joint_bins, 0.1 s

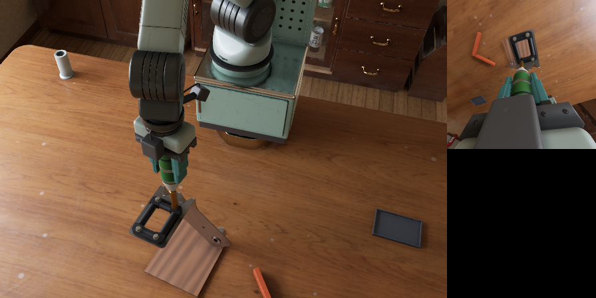R joints 28 23 31 106 -14 54 25, 447 -58 325, 1 0 -100, -27 -96 0, 38. Camera 923 170 1002, -62 -16 -77, -26 96 1

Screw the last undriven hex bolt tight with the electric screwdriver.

128 128 128 128 128 128 128 75
